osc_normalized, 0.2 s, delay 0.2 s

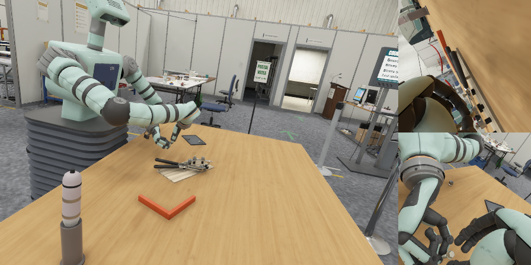R 461 2 85, -28 -4 -96, -18 98 1, 20, tips 12 23 104, 20 56 106, 5 56 105. L 452 4 49, 89 16 -43, -17 98 0, 0, tips 15 -33 90, 17 -44 91, 5 -38 53. Base. Camera 739 -945 449, -16 94 -30, 97 21 14

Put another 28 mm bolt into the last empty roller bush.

[0.000, 0.000, 0.000, 0.000, 0.000, 0.000, 0.51, 0.000, 0.000, 0.000, 0.000, 0.000, 0.000, 0.000, 0.000, 0.000, 0.006, 0.000, -0.002, 0.011, -0.009, 0.000, 1.00, 0.000, 0.000, 0.000, 0.000, 0.000, 0.000, 0.000, 0.000, 0.000, 0.000, 0.000, 0.000]
